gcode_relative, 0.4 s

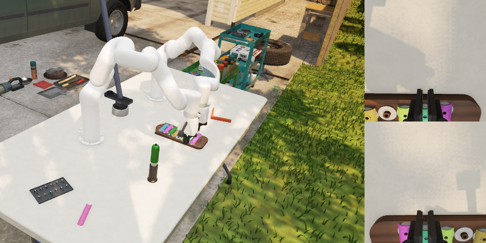R 490 -72 45, -1 0 -100, -100 -3 1, 7. L 484 78 46, 0 2 -100, 100 4 0, 6. Camera 1058 -1474 1010, -35 80 -49, 88 46 12

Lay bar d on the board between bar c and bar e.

T1 G91 G1 X-0.6 Y-0.3 Z-1.7 A0.0 B0.0 C0.0 S8.3
T2 G91 G1 X-0.3 Y-0.3 Z-2.7 A0.0 B0.0 C0.0 S8.2
